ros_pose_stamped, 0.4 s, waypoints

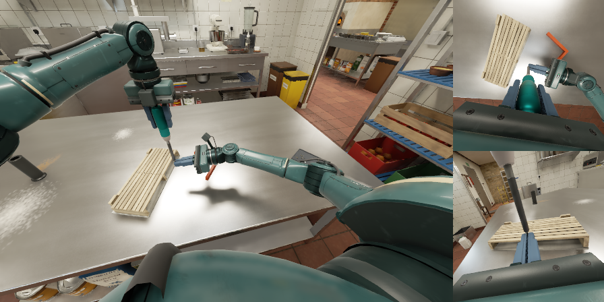R 550 3 98, 26 95 -16, 96 -27 0, 2. L 553 13 273, 1 0 -100, -27 -96 0, 35. Base. Head -21 42. Camera 108 -30 521, 69 -26 -67, -35 -93 0
right_pose: {position: {x: 0.5498, y: 0.0028, z: 0.0976}, orientation: {x: -0.606, y: -0.462, z: -0.516, w: 0.391}}
right_gripper: {position: 0.0017}
left_pose: {position: {x: 0.5533, y: 0.0127, z: 0.2733}, orientation: {x: 0.991, y: -0.136, z: 0.004, w: 0.000}}
left_gripper: {position: 0.0346}
base: {forward: 0.0000, left: 0.0000, turn_left: 0.000}
head: {pan: -0.363, tilt: 0.733}

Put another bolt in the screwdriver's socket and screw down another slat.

right_pose: {position: {x: 0.5491, y: 0.0010, z: 0.0976}, orientation: {x: -0.605, y: -0.461, z: -0.517, w: 0.392}}
right_gripper: {position: 0.0000}
left_pose: {position: {x: 0.5536, y: 0.0121, z: 0.2744}, orientation: {x: 0.991, y: -0.136, z: 0.004, w: 0.001}}
left_gripper: {position: 0.0000}
base: {forward: -0.0001, left: -0.0004, turn_left: 0.001}
